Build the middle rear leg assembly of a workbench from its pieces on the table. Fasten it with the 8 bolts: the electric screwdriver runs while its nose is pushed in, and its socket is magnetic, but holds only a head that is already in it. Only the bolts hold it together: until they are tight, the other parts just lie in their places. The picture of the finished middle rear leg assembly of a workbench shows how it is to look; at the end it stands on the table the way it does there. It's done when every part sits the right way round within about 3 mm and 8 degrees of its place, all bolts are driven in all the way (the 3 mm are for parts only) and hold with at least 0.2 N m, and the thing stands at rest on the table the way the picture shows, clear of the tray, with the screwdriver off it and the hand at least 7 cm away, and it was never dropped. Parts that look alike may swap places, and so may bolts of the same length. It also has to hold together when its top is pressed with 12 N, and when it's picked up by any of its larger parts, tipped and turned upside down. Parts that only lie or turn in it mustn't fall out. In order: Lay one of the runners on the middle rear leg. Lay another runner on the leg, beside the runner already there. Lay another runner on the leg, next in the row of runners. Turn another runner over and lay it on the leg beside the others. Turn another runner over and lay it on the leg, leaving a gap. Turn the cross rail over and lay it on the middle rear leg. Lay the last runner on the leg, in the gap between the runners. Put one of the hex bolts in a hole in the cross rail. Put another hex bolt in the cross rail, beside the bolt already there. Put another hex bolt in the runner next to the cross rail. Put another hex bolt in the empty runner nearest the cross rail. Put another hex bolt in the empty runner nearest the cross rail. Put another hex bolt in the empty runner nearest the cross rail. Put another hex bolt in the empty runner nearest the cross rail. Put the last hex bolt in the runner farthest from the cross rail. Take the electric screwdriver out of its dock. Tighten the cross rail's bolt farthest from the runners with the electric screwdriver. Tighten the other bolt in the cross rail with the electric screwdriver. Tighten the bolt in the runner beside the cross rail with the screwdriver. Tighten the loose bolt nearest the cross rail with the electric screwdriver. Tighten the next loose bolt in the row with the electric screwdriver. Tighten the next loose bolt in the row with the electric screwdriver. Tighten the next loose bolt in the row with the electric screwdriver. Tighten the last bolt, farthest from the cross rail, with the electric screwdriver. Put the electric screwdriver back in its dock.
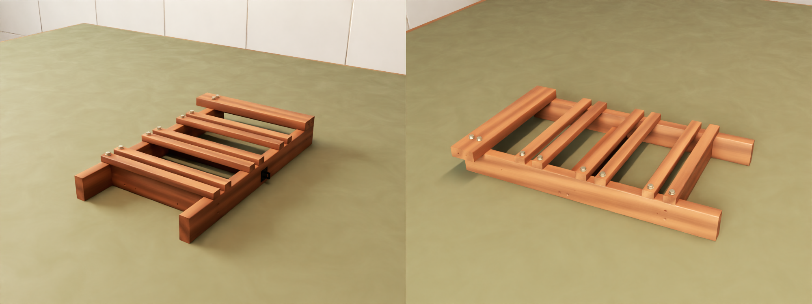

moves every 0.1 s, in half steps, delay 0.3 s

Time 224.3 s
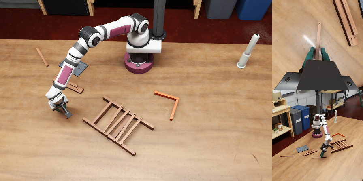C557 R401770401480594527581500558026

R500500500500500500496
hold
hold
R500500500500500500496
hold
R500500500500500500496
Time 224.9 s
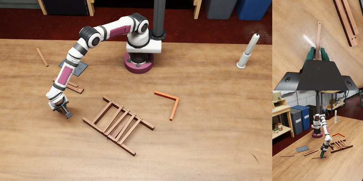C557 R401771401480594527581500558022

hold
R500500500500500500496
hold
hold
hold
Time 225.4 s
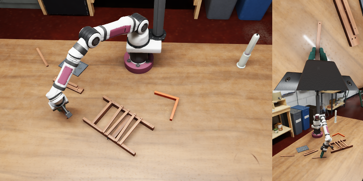C557 R401771401480594527581500558014

R500500500500500500497
R500500500500500500497
R500500500500500500497
R500500500500500500497
R500500500500500500497
R500500500500500500497
R500500500500500500497
R500500500500500500497
R500500500500500500497
R500496500500500500497
R500490500500500500497
R500476500500500500497
R500460500500500500497
R504448499501502499497
R508442497501506499497
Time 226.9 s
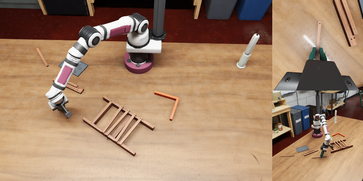C557 R401769402480594527581500558013

R520448494500514500497
R537462491500528500505
R554478488500542500500
R571490483501552499500
R582496482500558497500
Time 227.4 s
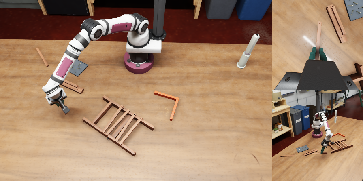C557 R404756401482594528585500552013

R586498481499562499500
R589498481499562499500
R589502478500562497500
R588504477500562497500
R585504477499562499500
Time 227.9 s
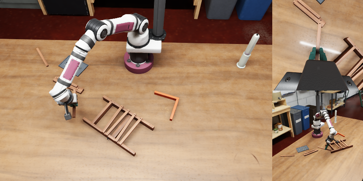C557 R424753396498595533600501504013

R578506475499556499500
R565512480500548497500
R547518487501536499500
R528524494500520500500
R514524497499510499500
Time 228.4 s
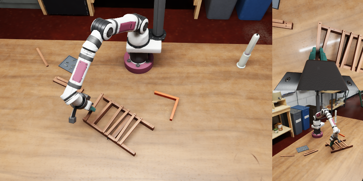C557 R446754391515595528588500453013

R504520499
R500514500
R500508500
R500506500
hold
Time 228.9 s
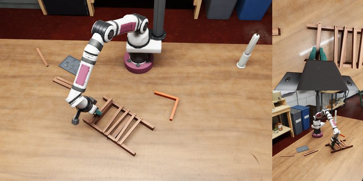C557 R451760390520594526581500441013

hold
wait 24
R500506500
R500510500
R500510500
R499508499
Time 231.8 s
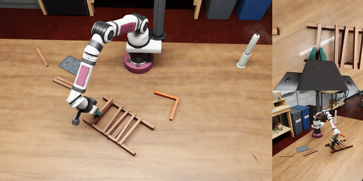C557 R451761390520595526581500441013

hold
R500502500
hold
hold
hold
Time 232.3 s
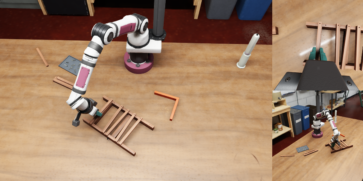C557 R451763390520594526581500441013

hold
hold
hold
hold
R500502500500500500514
R500502500500500500505
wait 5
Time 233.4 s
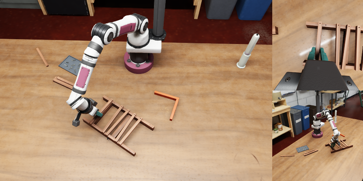C557 R451763390520594526581500441018

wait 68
R500492500
R499484501500498500500
R496478504497490497500
R493478510494478494500
R485480516490466493500
R476484521489454492529
R470492524487444487500
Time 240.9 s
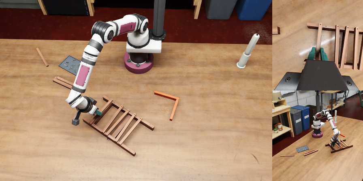C557 R450760390520595526582498443018

R470498524486440486500
R469500526484438487500
R471500527486436489500
R472500528487436490500
R472502528487438490500
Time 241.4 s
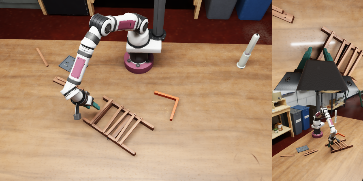C557 R445757394518595524597487479040

R469502529486438489500
R471502530489436489500
R472500528489436492500
R469500529489436492500
R468500527487436490500
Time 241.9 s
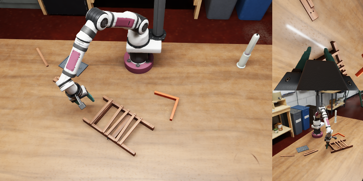C557 R437757402516597520587477543047

R468500527489436492500
R469500529489436492500
R471502527490436493500
R472502528490436493500
R471500530490436493500
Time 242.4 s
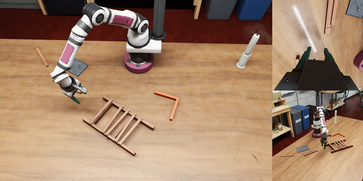C557 R429757410513598517545479587047

R471500530490436493500
R472500528490436496500
R471500527490436496500
R471500527491436494500
R471500527493436496500
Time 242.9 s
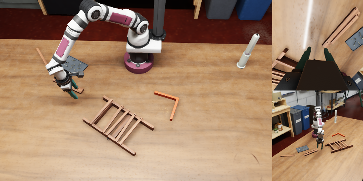C557 R422757418511598514487488598047

R472500528491434497500
R472500528491434497500
R471500527491436497500
R469500526493436499500
R469502526493434499500
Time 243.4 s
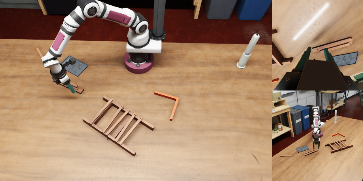C557 R414757426508599511433498574047

R471500527494434497500
R471500527493436499500
R471500527494436500500
R471498527494434500500
R471498527494434500500
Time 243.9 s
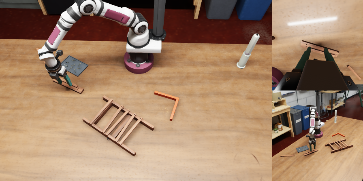C557 R406758433506600507403504523047

R471500527494434500500
R469500529496434501500
R471498527494436503500
R469500526494436503500
R472506526497438503500
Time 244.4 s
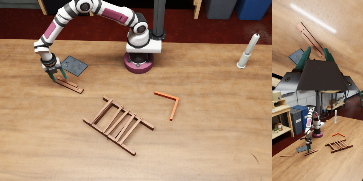C557 R398757441503600504407504463047

R478512523497448503500
R483516517497460503500
R489518511499476501500
R494516506500488500500
R499510501
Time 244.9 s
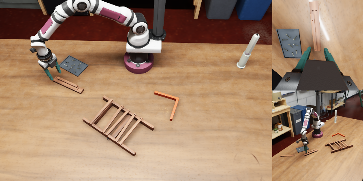C557 R390759448501600501442501419047

hold
R500500500
hold
hold
hold
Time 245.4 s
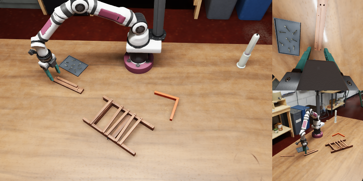C557 R388762450500600500452500412047

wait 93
R500504500
R499510499
R499518499
R497526500499500501497
R497530500
R497532500
R497526500501498501497
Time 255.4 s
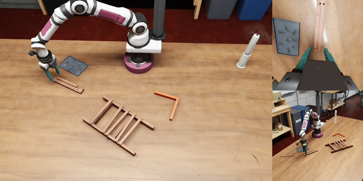C557 R388764449500600500452500412047

R500518500
R500510500500500500500
R500506500
hold
hold
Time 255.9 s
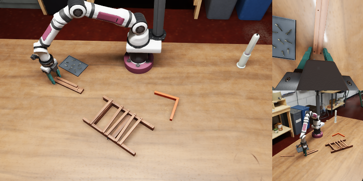C557 R387771449500600500453500412041

R500500500500500500497
hold
hold
R500500500500500500497
hold
R500500500500500500497
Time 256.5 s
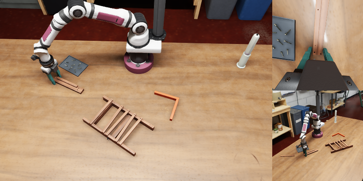C557 R387772449500600500452500412038

hold
R500500500500500500497
hold
R500500500500500500497
hold
hold
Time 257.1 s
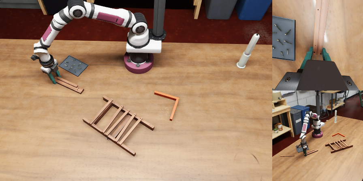C557 R387772449500600500452500412031

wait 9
R499494501
R499488501
R500474500
R500458500
R499442501
R496432501501500501500
R496426501506502508500
R497426503511502517500
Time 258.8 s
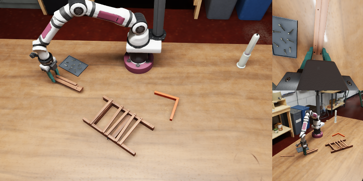C557 R387766450500600500452500412031

R497434506519504527500
R496442507524506532500
R497448509526506537500
R499452510527504541500
R500452508527504541500
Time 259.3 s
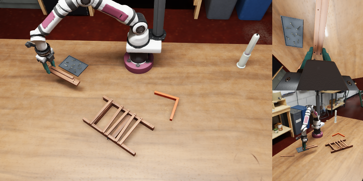C557 R386748450487599508451500413031

R499450507527506541500
R499452507526506542500
R499456507527504544500
R499462504529502545500
R500470503530502546500
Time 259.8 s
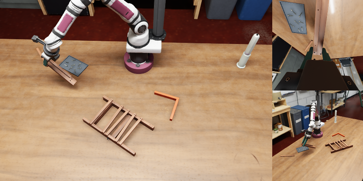C557 R386734453454583531446502416031

R500482503531502548500
R500488500533502546500
R503492497533500546500
R506492497533500546500
R506492497531500545500
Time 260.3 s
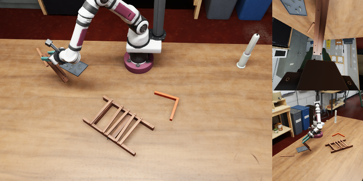C557 R386724454426546549444500417031

R507494496530500544500
R511498494527502538500
R516506493523502531500
R518514490514502520500
R520522489507500510500
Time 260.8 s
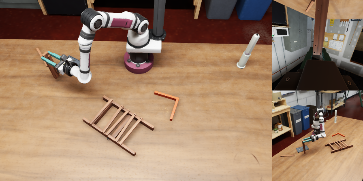C557 R388722452417498555445499417031

R521524487
R525522486
R530520481500502497500
R534516477497502494500
R537512474491500489500
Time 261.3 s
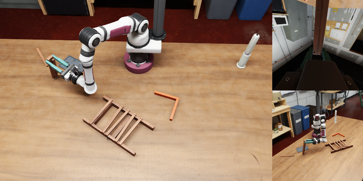C557 R393726449419478554445500417031

R537512474487500482500
R538514476481500473500
R539516477474500463500
R539518474470502456500
R538522473469502452500
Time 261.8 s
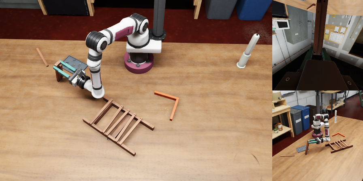C557 R402730443418487555444500417031

R539528471469502452500
R539530471467500454500
R539534471466500452500
R541538473467500451500
R539542474467500451500
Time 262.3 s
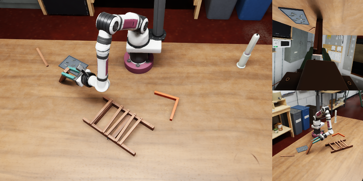C557 R412735436421532553444501417031

R539544474466500452500
R537548474466502452500
R534550474467500451500
R531552474469500452500
R527554476470500456500
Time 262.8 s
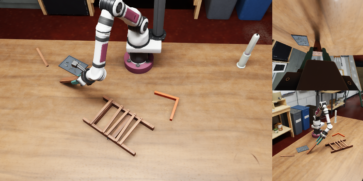C557 R423746430444574538444500417031

R521556481471500461500
R518554487473500465500
R513548490479500470500
R510540493483500477500
R507528496487500485500
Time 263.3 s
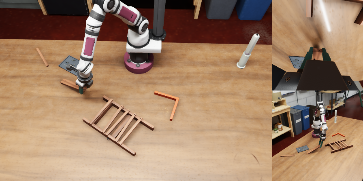C557 R431760423480597515444501417031

R504518499493500490500
R501510499496500493500
R500506500
hold
R501502501500500500515
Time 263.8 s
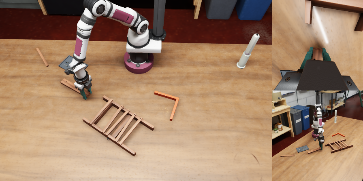C557 R433770422498600501444500417031

hold
R500500500
hold
hold
hold
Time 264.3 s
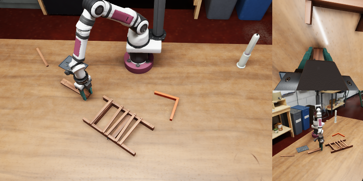C557 R434771422499600500444500417045

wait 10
R500496500
R500488503
R496478504501502499500
R489468506504502496500
R477464509510500493500
R462470516518498487500
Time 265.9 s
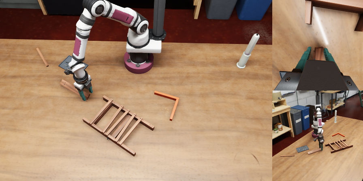C557 R433769422499600500444500417046

R446480523527500481500
R435490529532500479500
R432494529532500479500
R438496526530500481500
R451496522524500487500
